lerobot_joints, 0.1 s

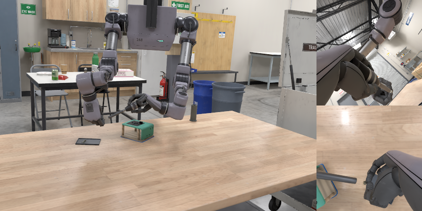R joints 42 -3 50 12 -102 8, 533 -189 123, -74 22 -64, 67 9 -74, 0, tips 15 40 108, 21 52 110, 5 44 67, -12 41 60, -27 39 54. L joints 20 -5 69 97 -83 -104, 502 -54 191, 20 -89 -41, 12 43 -89, 25, tips 15 -27 124, 22 -68 125, 5 -67 125, -12 -43 56, -28 -40 51. Torso joints 527. Base. Camera 1995 95 560, -97 -1 -23, -3 100 6
{"right_j1.pos": 42.0, "right_j2.pos": -2.9, "right_j3.pos": 50.3, "right_j4.pos": 12.1, "right_j5.pos": -102.4, "right_j6.pos": 8.2, "right_grip.pos": 0, "right_thumb_x.pos": 15.4, "right_thumb_y.pos": 40.3, "right_thumb_z.pos": 108.2, "right_index_x.pos": 21.3, "right_index_y.pos": 51.7, "right_index_z.pos": 109.7, "right_middle_x.pos": 5.0, "right_middle_y.pos": 44.4, "right_middle_z.pos": 66.9, "right_ring_x.pos": -11.5, "right_ring_y.pos": 41.2, "right_ring_z.pos": 59.6, "right_little_x.pos": -27.4, "right_little_y.pos": 38.7, "right_little_z.pos": 54.2, "left_j1.pos": 19.6, "left_j2.pos": -5.1, "left_j3.pos": 69.3, "left_j4.pos": 97.5, "left_j5.pos": -83.4, "left_j6.pos": -103.9, "left_grip.pos": 26, "left_thumb_x.pos": 14.9, "left_thumb_y.pos": -27.5, "left_thumb_z.pos": 123.9, "left_index_x.pos": 22.3, "left_index_y.pos": -67.5, "left_index_z.pos": 125.2, "left_middle_x.pos": 5.0, "left_middle_y.pos": -67.4, "left_middle_z.pos": 125.2, "left_ring_x.pos": -11.8, "left_ring_y.pos": -42.8, "left_ring_z.pos": 55.6, "left_little_x.pos": -27.7, "left_little_y.pos": -39.8, "left_little_z.pos": 50.9, "t1.pos": 527.0, "forward.pos": 0.0, "left.pos": 0.0, "turn_left.pos": 0.0}

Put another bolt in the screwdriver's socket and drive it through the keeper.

{"right_j1.pos": 41.4, "right_j2.pos": -3.4, "right_j3.pos": 51.7, "right_j4.pos": 11.4, "right_j5.pos": -103.3, "right_j6.pos": 9.3, "right_grip.pos": 0, "right_thumb_x.pos": 16.3, "right_thumb_y.pos": 43.1, "right_thumb_z.pos": 106.8, "right_index_x.pos": 21.3, "right_index_y.pos": 46.7, "right_index_z.pos": 105.7, "right_middle_x.pos": 5.0, "right_middle_y.pos": 44.4, "right_middle_z.pos": 66.8, "right_ring_x.pos": -11.4, "right_ring_y.pos": 41.2, "right_ring_z.pos": 59.5, "right_little_x.pos": -27.1, "right_little_y.pos": 38.7, "right_little_z.pos": 54.1, "left_j1.pos": 19.7, "left_j2.pos": -5.1, "left_j3.pos": 69.4, "left_j4.pos": 97.5, "left_j5.pos": -83.4, "left_j6.pos": -103.8, "left_grip.pos": 11, "left_thumb_x.pos": 19.2, "left_thumb_y.pos": -57.8, "left_thumb_z.pos": 112.8, "left_index_x.pos": 22.4, "left_index_y.pos": -53.2, "left_index_z.pos": 120.6, "left_middle_x.pos": 4.0, "left_middle_y.pos": -54.4, "left_middle_z.pos": 119.2, "left_ring_x.pos": -11.6, "left_ring_y.pos": -42.2, "left_ring_z.pos": 56.1, "left_little_x.pos": -27.3, "left_little_y.pos": -39.1, "left_little_z.pos": 51.4, "t1.pos": 527.1, "forward.pos": 0.0, "left.pos": 0.0, "turn_left.pos": 0.0}
